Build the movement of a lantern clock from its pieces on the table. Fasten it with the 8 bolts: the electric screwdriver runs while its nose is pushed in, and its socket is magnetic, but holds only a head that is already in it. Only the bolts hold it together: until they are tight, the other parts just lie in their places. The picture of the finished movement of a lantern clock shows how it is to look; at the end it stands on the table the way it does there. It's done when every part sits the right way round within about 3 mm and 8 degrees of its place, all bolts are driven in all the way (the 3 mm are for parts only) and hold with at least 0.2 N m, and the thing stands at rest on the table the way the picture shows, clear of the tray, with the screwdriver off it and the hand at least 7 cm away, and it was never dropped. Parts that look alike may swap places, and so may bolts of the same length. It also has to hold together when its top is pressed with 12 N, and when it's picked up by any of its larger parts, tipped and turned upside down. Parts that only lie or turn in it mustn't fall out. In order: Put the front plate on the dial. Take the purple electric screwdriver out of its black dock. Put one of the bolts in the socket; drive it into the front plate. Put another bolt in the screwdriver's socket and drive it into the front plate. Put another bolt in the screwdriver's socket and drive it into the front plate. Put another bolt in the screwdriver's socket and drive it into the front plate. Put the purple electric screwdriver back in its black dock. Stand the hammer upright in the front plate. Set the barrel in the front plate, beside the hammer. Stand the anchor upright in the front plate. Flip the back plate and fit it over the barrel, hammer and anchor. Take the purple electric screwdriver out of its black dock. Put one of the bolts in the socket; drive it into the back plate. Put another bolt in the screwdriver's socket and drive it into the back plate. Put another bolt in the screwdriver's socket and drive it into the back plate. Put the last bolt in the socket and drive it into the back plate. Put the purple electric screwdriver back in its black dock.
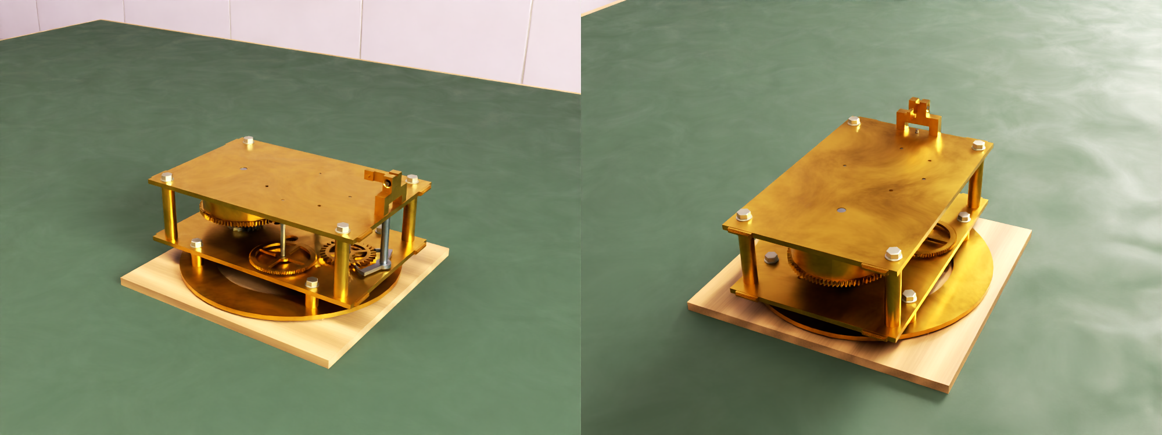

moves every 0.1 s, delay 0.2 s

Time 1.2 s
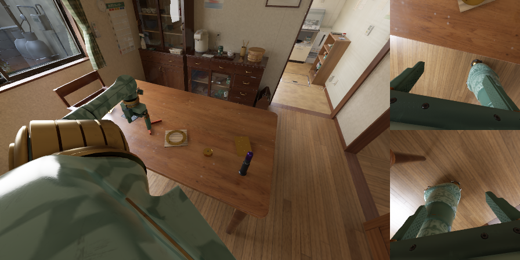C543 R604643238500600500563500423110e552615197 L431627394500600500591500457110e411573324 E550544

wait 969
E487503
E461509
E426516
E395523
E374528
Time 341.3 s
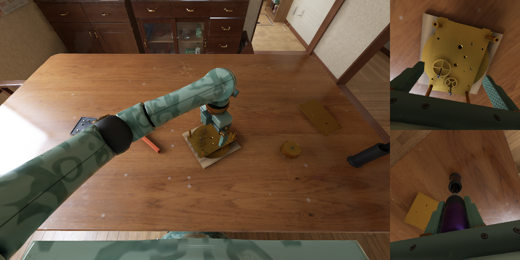C555 R649577309499600500464500407034e638533237 L516615331500600500549500413110e452571299 E500555

R500484500
R500492500
hold
R499498499
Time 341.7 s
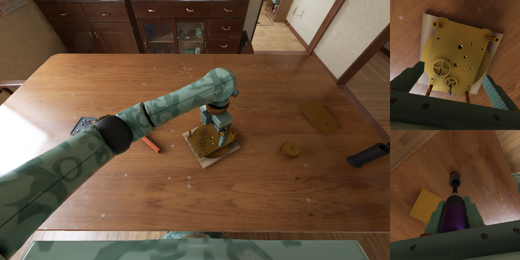C555 R649569309499600500464500407034e638533238 L516615331500600500549500413110e452571299 E500555

hold
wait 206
R499499500
R494498500500498500500 L498498499
R486498501500495500500 L496496499500499500500
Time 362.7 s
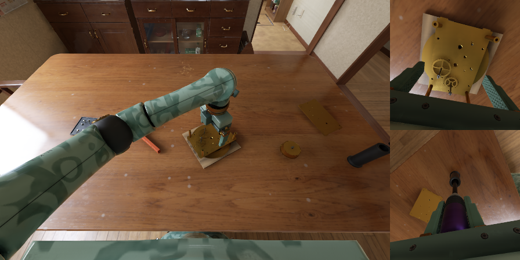C555 R649569309499600500464500407034e638533239 L516615331500600500549500413110e452571299 E500555

R475498502500492500500 L488494500500496500500
R465498503500489500500 L479494502500493500500
R455498505500486500500 L467494503500490500500
R448498506500483500500 L458495503500487500500
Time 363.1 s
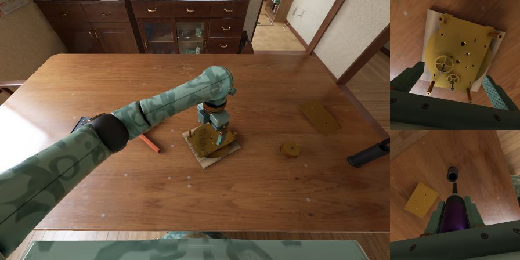C555 R641569310500600500472500404034e638533239 L513614331500600500552500415110e450571300 E500555

R446497507500482501500 L453497503500486500500e458501498
R447496507500483501500 L453499503500486500500
R447496507500483501500 L452500503500485500500
R446497507500483500500 L451501504499485500500
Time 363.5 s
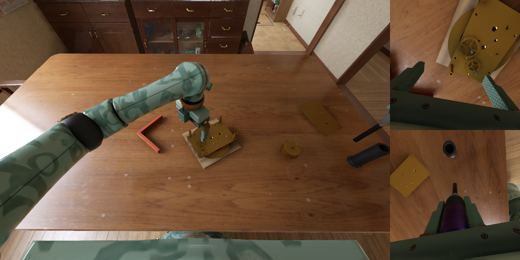C555 R617568313500600500499500400034e637536245 L493612333500600501569500427110e430571300 E500555

R445497508500482500500e491504532 L451501504499484500500e461499490
R444498508500482501500e489499534 L451500503500484501500
R446498507500483501500 L452499502500485501500
R448499505500483501500e485496533 L452499503500486500500
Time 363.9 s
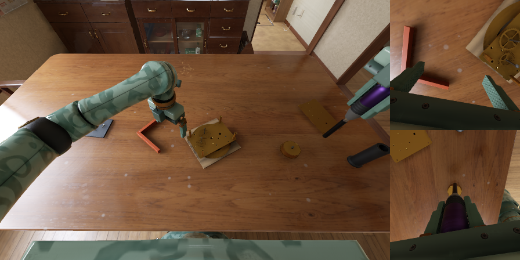C555 R597567315500600500522500402034e635538255 L475612334501600500582500443110e417570297 E500555

R447498505500483500500 L451499505500486500500
R445497506500482500500e477494538 L450499504500485500500
R446498507500482501500 L451499504499485500500
R448498507500483501500 L454498503500485500500e475495482
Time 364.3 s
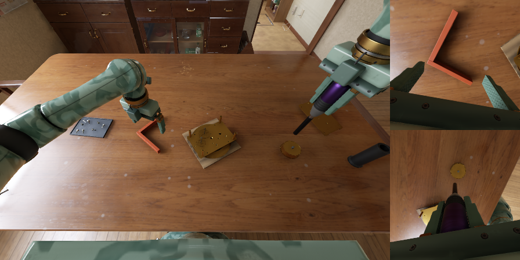C555 R575567317501600500545499411034e628536270 L455612336500600501592500461110e401568291 E500555

R449498507500483501500 L454499501500485500500
R448497507500483501500 L452499501500485500500
R448497508500483501500 L450499503500485501500
R449497508500483500500 L450498504500485501500
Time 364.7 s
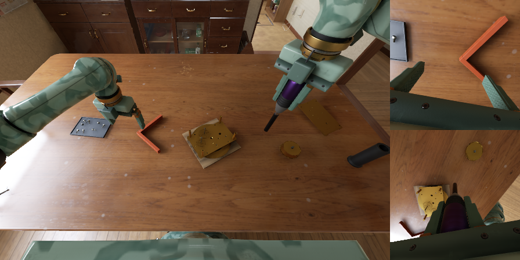C555 R550567321500600499569499427034e613535289 L432612337501600500599499486110e387565281 E500555

R448497508500483500500 L452498505500485500500
R446498508500483501500 L454498505500485500500
R444498507501482501500e452498522 L453498504500485500500e489496488
R445499506501482501500 L453498503500485500500
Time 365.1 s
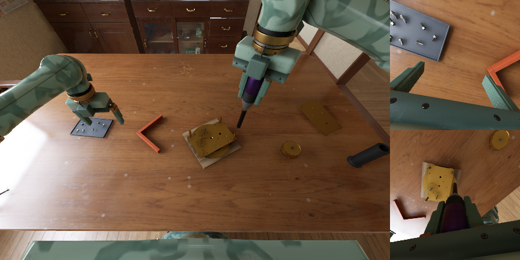C555 R528566324501600498585499447034e595532301 L412611339500600500600500508110e380562274 E500555

R447499505500482501500 L457499502500487501500
R449498506500483501500 L464499502501489501500
R448498506500483501500 L474499501501492500500
R448499506501483501500e450495504 L483499500500495500500
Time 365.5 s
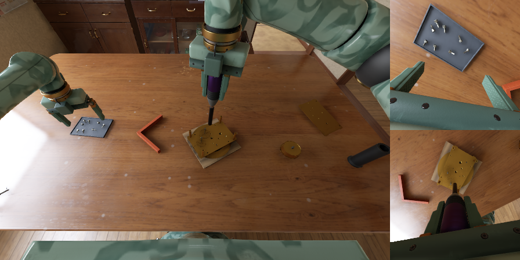C555 R506566326501600498595499470034e574529307 L394611341500600500596500527110e377560270 E500555

R453499506501484501500 L492499500
R461498506500487501500 L498499500500499501500
R473498505500491501500
R482498503501494501500
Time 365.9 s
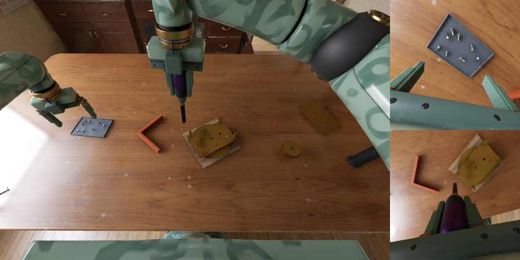C555 R489567328501600498600499491034e559528309 L389611341501600500595499532110e376559270 E500555

R492498501
hold
R500498500500500500500
hold
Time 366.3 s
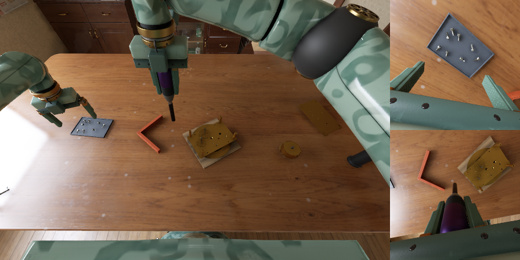C555 R482566329500600499600500498034e550526308 L389611341500600500595500532110e376559270 E500555

hold
hold
hold
hold
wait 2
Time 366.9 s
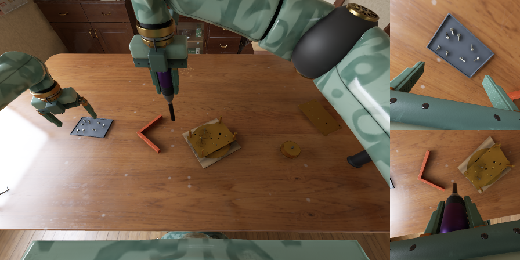C555 R482566329500600499600500498034e550526308 L389611341500600500595500532110e376559270 E500555

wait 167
L500499500500498500500
L501500500500494500500
L503502501500487500500
L504503501501478500500
L505504502501471500500
L505504502500467500500
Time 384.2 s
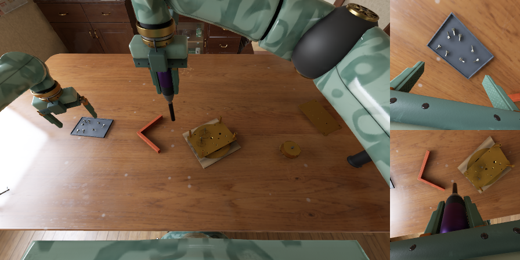C555 R482566329500600499600500498034e550526308 L390612342500600500591500541110e377559271 E500555

L506505502500466500500
L506506502500464500500
L505506502500463500500
L505506502501462500500
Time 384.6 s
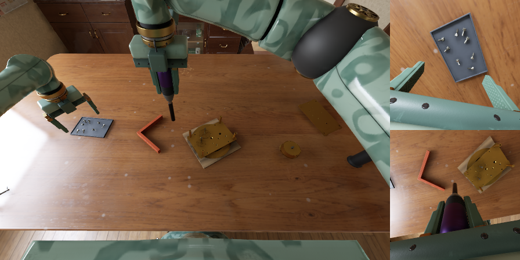C555 R482566329500600499600500498034e550526308 L392614343500600500564500577110e377559272 E500555

L505505501501469500500e503507501
L503502500500484500500e506515500
Le509521499
L500499500500500500500e511522499
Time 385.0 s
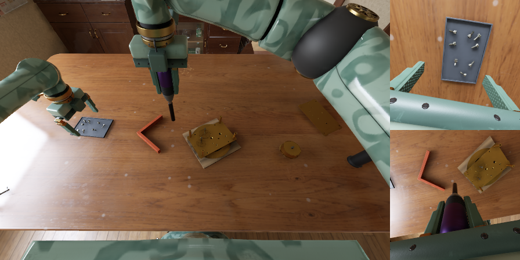C555 R482566329500600499600500498034e550526308 L394617344499600501517499599110e379560273 E500555

Le513523500
Le515523500
L500500499e517523501
Le519523502
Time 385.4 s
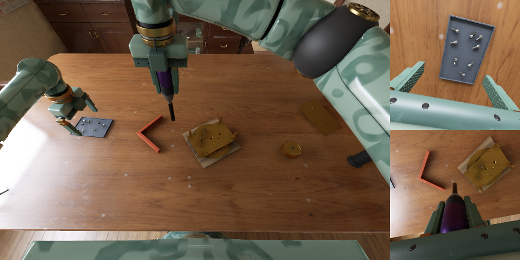C555 R482566329500600499600500498034e550526308 L395616344500600500513500599110e385572272 E500555

Le521523503
Le523521505
Le525520506
L502501500500492501460e522515505
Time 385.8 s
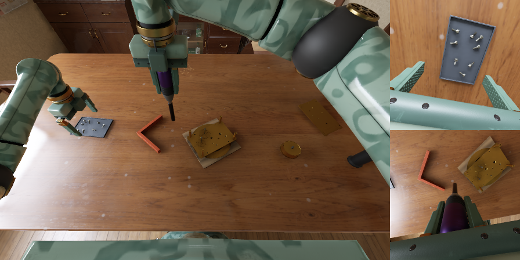C555 R482566329500600499600500498034e550526308 L394616343500600501513499599110e393581274 E500555

L504504501500477501460
L505504502500471501460
L504503502500475500460e504502502
L503502501500480500460
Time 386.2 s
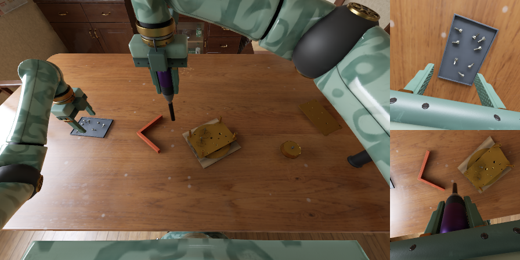C555 R482566329500600499600500498034e550526308 L395617344500600500498500600070e399585275 E500555

L503500503501483500480e514507504
L502500504502482500500e549518515
L504504501500476500500
L506508498498470500500
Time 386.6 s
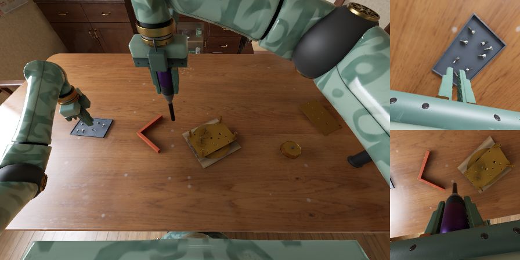C555 R482566329500600499600500498034e550526308 L396618345499600501466499594010e402586276 E500555

L506507499498467501500
L505506501499467501500
L506506502500470501500
L506507503500475502500
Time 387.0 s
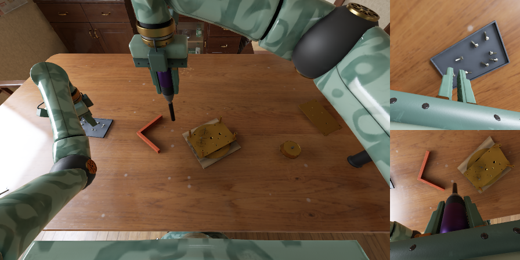C555 R482566329500600499600500498034e550526308 L398621345501600500431500573010e427591284 E500555

L506506502500483501500
L504504501500490501500
L502501501
hold
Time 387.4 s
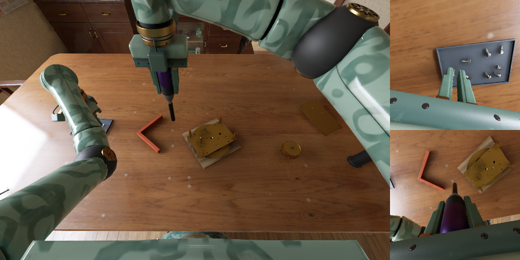C555 R482566329500600499600500498034e550526308 L400624347500600500410500543010e439588288 E500555

hold
hold
hold
hold
hold
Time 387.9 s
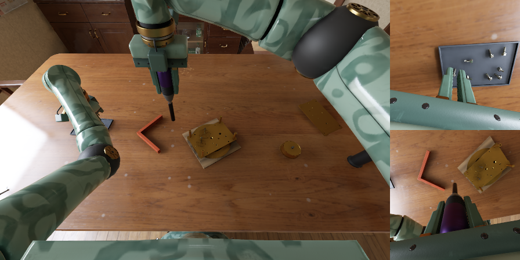C555 R482566329500600499600500498034e550526308 L401625347499600500408500540010e441587289 E500555

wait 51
L500501499e503499501
L500503499
L500506499500501500500
L498509499500502500500e500502499
L498510499500502500500
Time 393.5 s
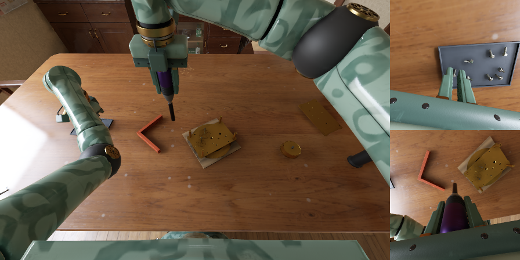C555 R482566329500600499600500498034e550526308 L401626347500600500408500540010e441587289 E500555

L500508500
L500505499500501500500e502500499
L500503499
L501501500
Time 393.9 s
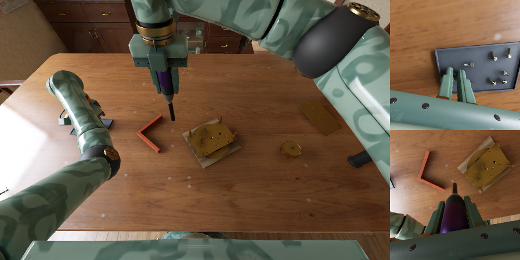C555 R482566329500600499600500498034e550526308 L400630347500600499409500542010e441588288 E500555

hold
L501500499500500500490
hold
hold
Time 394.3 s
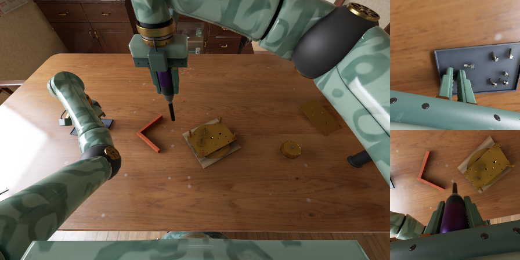C555 R482566329500600499600500498034e550526308 L401630347500600500410500543003e442588289 E500555

L500500500
hold
L500498500e504497502
L500495500
L500491499e507494505
